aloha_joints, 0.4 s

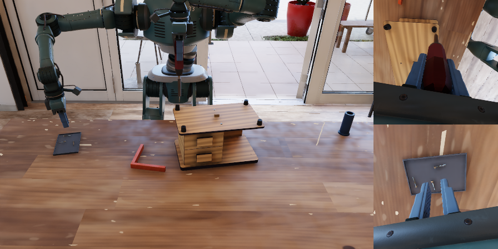R joints 79 79 -101 98 -90 69 -91, 388 -432 103, -3 9 -100, 94 33 0, 18. L joints 109 21 -83 103 -70 99 -6, 378 29 383, 0 0 -100, -100 0 0, 31. Torso joints 425. Base. Camera 1442 70 753, -85 -1 -53, -2 100 0
[1.898, 0.365, -1.452, 1.793, -1.218, 1.730, -0.098, 0.28, 1.373, 1.378, -1.758, 1.713, -1.564, 1.198, -1.590, 0.16, 0.425, 0.000, 0.000, 0.000]

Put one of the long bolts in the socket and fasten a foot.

[1.900, 0.364, -1.450, 1.792, -1.215, 1.733, -0.098, 0.00, 1.270, 1.346, -1.800, 1.614, -1.667, 1.055, -1.645, 0.16, 0.425, 0.000, 0.000, 0.000]
